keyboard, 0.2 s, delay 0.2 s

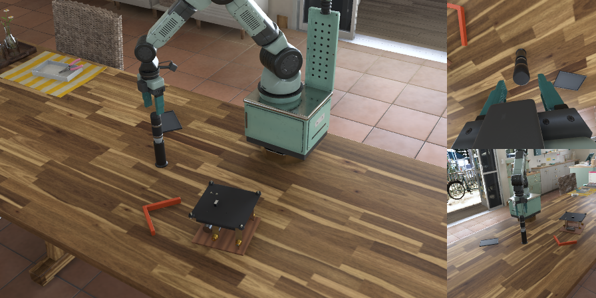R -283 1011 1693, 0 100 0, -66 0 75, 62. Camera 1263, -2 58 82, 100 4 0

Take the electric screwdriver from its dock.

> f1 z7
